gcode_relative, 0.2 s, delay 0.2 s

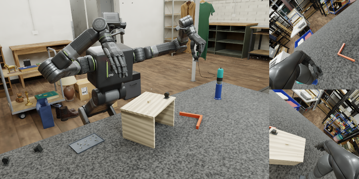R 473 -193 340, 0 0 -100, 100 0 0, 96, tips 15 -12 123, 21 106 124, 4 106 125, -13 107 122, -28 104 102. L 463 369 323, -1 0 -100, -100 -6 1, 3, tips 15 -34 123, 16 -59 124, 7 -45 62, -10 -43 55, -22 -42 51. Base. Camera 1287 -656 600, -77 52 -35, 57 82 -4

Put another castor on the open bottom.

T1 G91 G1 X-1.4 Y-0.4 Z0.6
T2 G91 G1 X5.6 Y-79.9 Z-2.9 A0.1 B-0.1 C-15.8 S0.0
